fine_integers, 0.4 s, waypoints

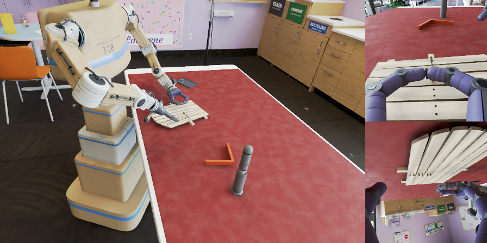R 392 -58 107, 24 72 -65, -87 45 18, 110, tips 0 -64 146, 0 63 147. L 430 130 65, 72 -67 -20, -68 -73 -1, 1, tips 0 9 130, 0 -8 131. Base. Camera 693 -1058 758, -18 81 -56, 97 25 6
39185,-5770,10660,-11576,21019,7556,10991,0,-6363,14613,0,6288,14663,43048,12964,6522,19829,-7913,16186,75,0,927,13029,0,-808,13105,0,0,0

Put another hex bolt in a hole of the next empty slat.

39189,-5756,10657,-11580,21022,7552,10995,0,-6403,14594,0,6260,14652,43154,11744,4927,19599,-7732,16343,0,0,502,12738,0,-53,12694,-9,21,0
